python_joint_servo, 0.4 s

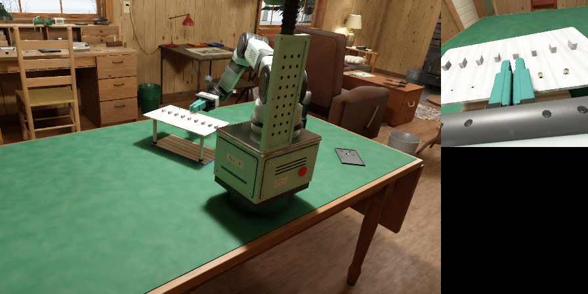R joints 29 77 12 68 42 100 32, 469 -43 917, -32 94 -14, 94 33 1, 6. Camera -661 738 1392, 69 -58 -42, -61 -79 8
arm.servo_j([0.507, 1.347, 0.213, 1.180, 0.726, 1.750, 0.556])
arm.gripper.move(0.006)

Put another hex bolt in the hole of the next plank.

arm.servo_j([0.507, 1.354, 0.212, 1.177, 0.724, 1.748, 0.552])
arm.gripper.move(0.000)
